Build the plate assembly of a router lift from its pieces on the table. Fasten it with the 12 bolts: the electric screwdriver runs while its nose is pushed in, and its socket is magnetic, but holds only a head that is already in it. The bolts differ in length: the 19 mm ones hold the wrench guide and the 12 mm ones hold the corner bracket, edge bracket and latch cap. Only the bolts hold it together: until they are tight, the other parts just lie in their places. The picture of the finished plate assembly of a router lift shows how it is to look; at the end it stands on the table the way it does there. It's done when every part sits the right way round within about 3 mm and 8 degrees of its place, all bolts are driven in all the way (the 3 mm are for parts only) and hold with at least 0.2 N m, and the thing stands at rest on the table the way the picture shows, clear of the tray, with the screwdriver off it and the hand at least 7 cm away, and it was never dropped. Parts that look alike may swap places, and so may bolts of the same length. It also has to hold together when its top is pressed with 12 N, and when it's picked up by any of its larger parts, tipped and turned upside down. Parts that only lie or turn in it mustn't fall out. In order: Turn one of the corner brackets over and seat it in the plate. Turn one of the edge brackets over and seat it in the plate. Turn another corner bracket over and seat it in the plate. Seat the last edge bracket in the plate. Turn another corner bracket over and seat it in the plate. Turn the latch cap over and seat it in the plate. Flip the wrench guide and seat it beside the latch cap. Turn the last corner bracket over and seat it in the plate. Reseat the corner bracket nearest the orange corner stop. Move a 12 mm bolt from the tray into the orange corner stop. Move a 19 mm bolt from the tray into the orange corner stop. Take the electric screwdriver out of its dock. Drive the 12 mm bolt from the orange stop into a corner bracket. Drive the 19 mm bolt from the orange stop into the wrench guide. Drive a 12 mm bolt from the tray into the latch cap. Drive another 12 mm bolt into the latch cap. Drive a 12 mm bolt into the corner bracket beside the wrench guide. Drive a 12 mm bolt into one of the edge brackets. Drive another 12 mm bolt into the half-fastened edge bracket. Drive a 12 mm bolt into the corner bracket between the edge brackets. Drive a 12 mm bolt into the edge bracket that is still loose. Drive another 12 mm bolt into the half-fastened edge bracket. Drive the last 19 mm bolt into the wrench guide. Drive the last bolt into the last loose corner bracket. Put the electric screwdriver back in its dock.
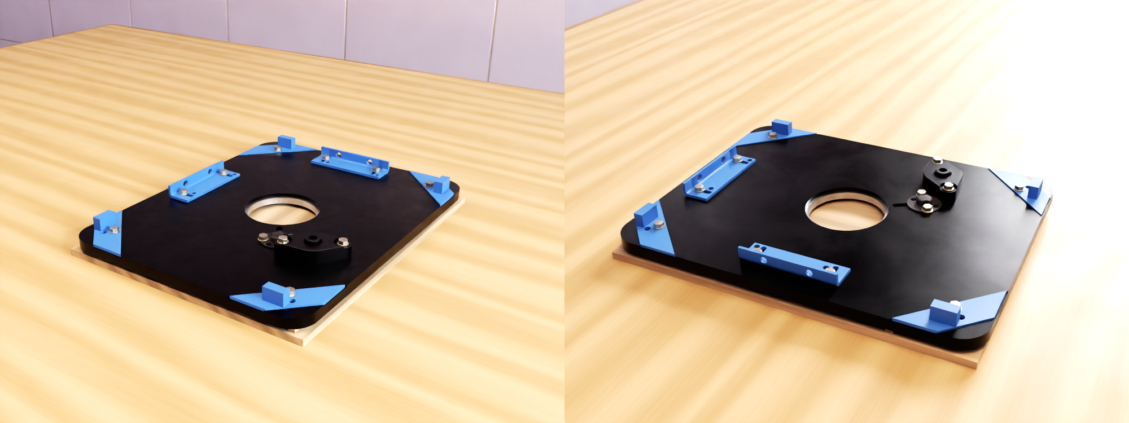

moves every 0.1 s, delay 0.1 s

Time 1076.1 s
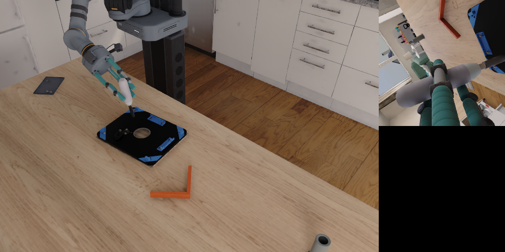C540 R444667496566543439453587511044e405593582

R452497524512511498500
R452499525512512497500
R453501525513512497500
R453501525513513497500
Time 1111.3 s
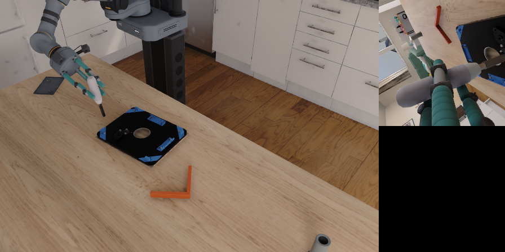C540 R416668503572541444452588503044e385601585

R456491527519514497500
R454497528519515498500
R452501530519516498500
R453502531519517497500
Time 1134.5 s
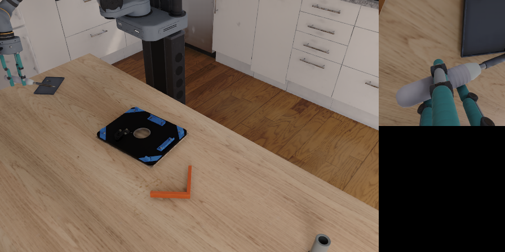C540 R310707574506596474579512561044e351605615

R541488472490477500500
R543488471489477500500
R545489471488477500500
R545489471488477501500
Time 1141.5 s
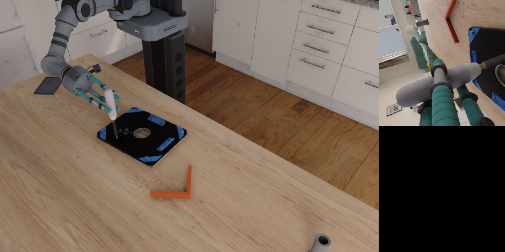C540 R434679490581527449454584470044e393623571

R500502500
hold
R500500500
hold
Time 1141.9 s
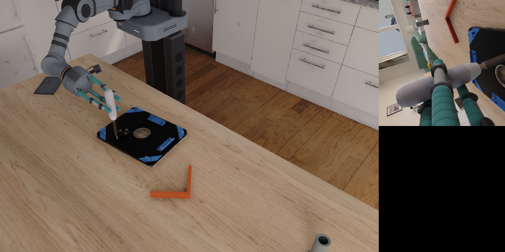C540 R434679490581527449454584470044e393623571

hold
hold
hold
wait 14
R499500500
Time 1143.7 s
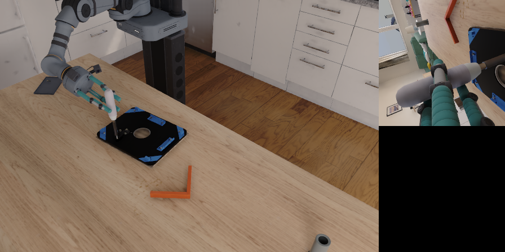C540 R434679490581527449454584470044e393623571

hold
R499501500
R499501500
R499501499
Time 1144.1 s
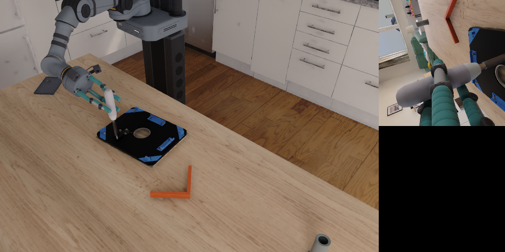C540 R434679490582526449454584470044e392623571

hold
R500500500
R500499502
R500499501
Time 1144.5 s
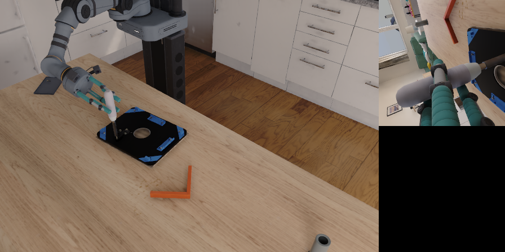C540 R434680490581527449454584471044e392623571

R500500499
R500502499
hold
hold
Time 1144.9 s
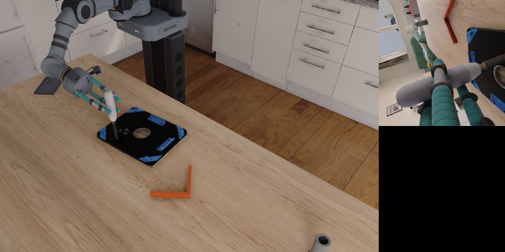C540 R434681490582527449454584471044e392624571

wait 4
R500500500
R500501500499500500500
R500502500
R500502500
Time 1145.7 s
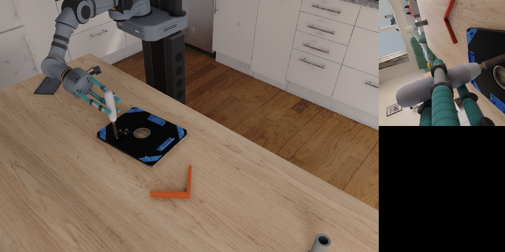C540 R434681490581527449454584470044e392625571

R500502500
R500502500
R500503500
R500503500
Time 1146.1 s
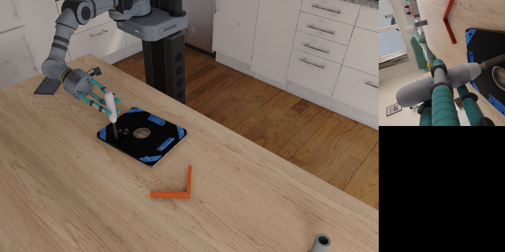C540 R434682490581527449454584470044e392625571

R500499500
hold
hold
hold
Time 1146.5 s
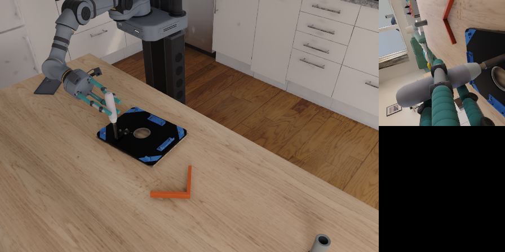C540 R434683490581527449454584470044e392626571

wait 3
R500500500
R500502500
R500505500
R500507500
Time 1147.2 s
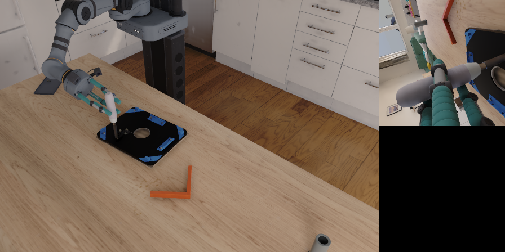C540 R434683490582527449454584470044e392626571

R500507500
R501507499
R501507499
R501507500
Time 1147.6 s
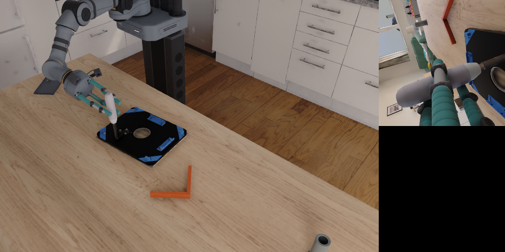C540 R434684490582526448454584470044e392627571

R501507500
R501508499
R501508499
hold
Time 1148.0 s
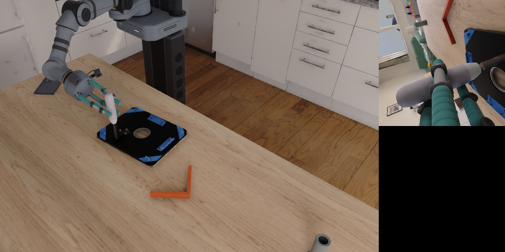C540 R434684490582526448454584470044e392627570

R501509499
hold
hold
R501509499
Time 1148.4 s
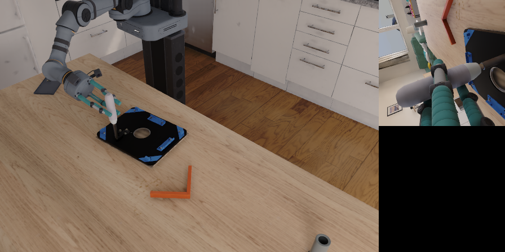C540 R434684490582526448454584470044e392628570

hold
R501509500
hold
R501509499
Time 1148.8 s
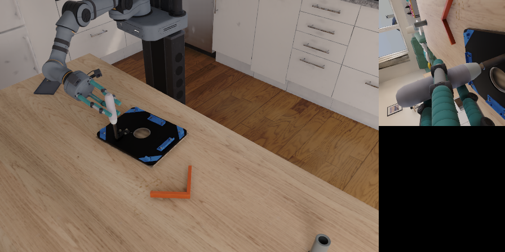C540 R434684491582526448454584470044e392628570

R501509499
hold
hold
R501509499
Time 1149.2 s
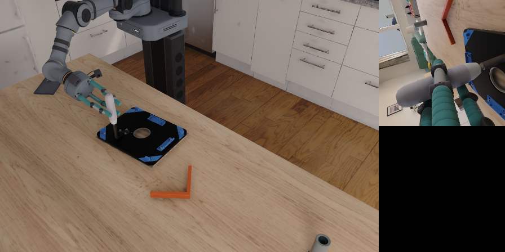C540 R434684490582526448454584470044e392628570

hold
R501509499
R501510499
hold
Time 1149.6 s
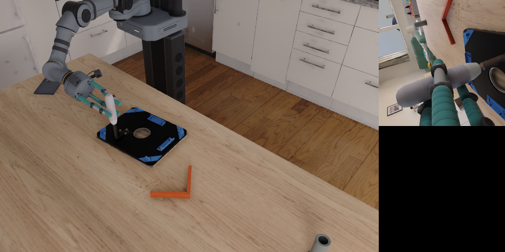C540 R434685490582526448454584470044e392628570

hold
R501509499
hold
hold
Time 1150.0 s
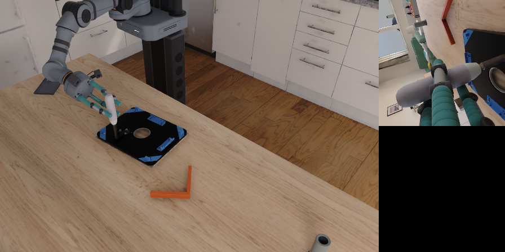C540 R434685490582526448454584470044e392628570

hold
R501509500
hold
R501509499
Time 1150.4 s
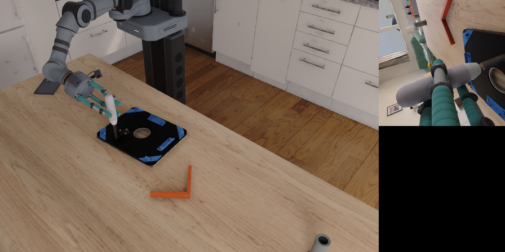C540 R434685491582526448454584470044e392628570

R501509499
hold
R501509499
R501509499
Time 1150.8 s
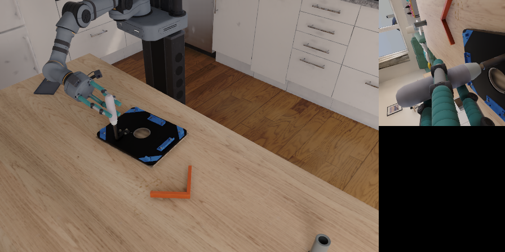C540 R434685490582526448454584470044e392629570

hold
R500510499
hold
hold
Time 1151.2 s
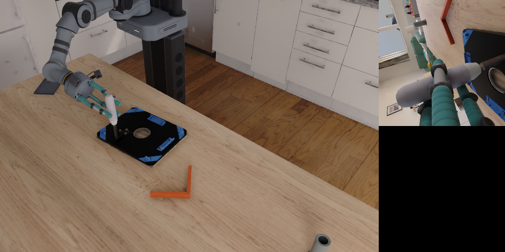C540 R434685491582526448454584470044e392629570

R501509499
hold
R501510499
hold
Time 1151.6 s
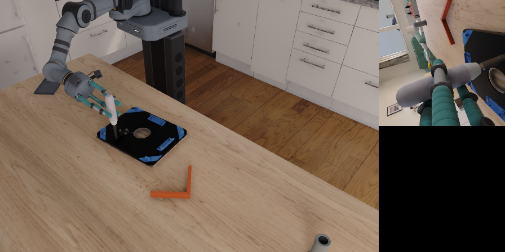C540 R434685490582526448454584470044e392629570

hold
hold
hold
Re496505502
hold
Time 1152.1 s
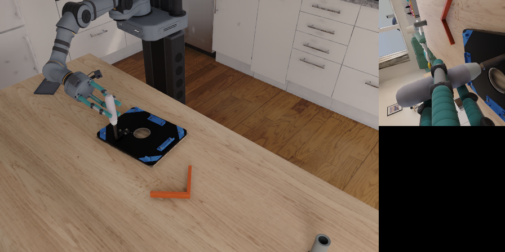C540 R434685490581526448454584470044e391629571

hold
hold
hold
hold
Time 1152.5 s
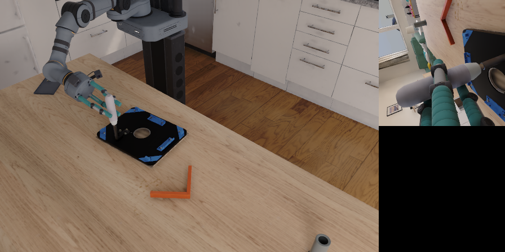C540 R434685490582526448454584470044e391629571

hold
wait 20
R501508499
R501506500
R501501500
